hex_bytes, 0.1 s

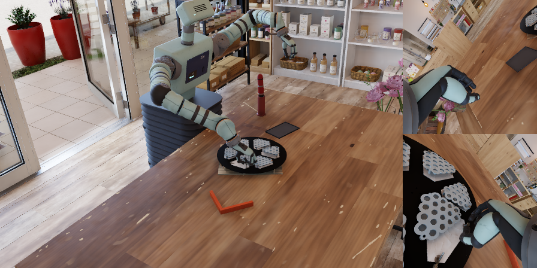R 123 969 1466, -4 100 2, 90 4 -42, 7, tips 15 25 90, 15 54 91, 5 36 62. L 409 712 2079, 0 100 0, -68 0 73, 10, tips 13 -27 105, 18 -51 105, 3 -50 105. Base. Camera 1007, -3 48 88, 100 7 0

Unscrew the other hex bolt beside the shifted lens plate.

8057F87F57EA8159F0E74800800800800800800800800800800800800800800800DF7800800800800800800800800800800800800
